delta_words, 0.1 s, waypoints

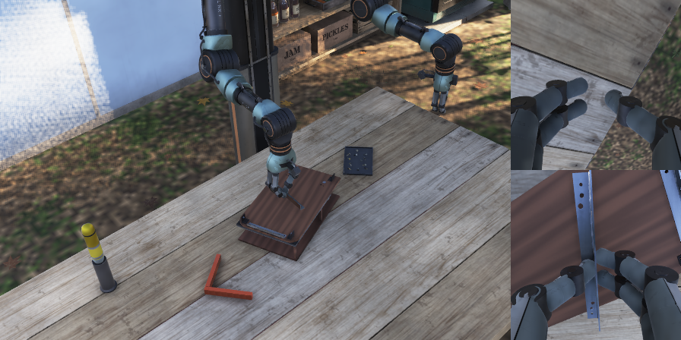R -8 1114 1275, 0 100 0, -82 0 -57, 0, tips 0 -7 145, 12 7 146, -12 7 146. L 537 1120 1667, 8 99 13, 49 -15 86, 16, tips 0 17 146, 12 -16 147, -12 -16 147. Base. Camera 2012, -5 63 78, 100 8 0

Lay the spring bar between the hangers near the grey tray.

R right 1 up 2 away 12 ccw 24t500506497i500496498m500495498 L right 0 tipaway 0 open 1t500500500i500500500m500500499 B500500500
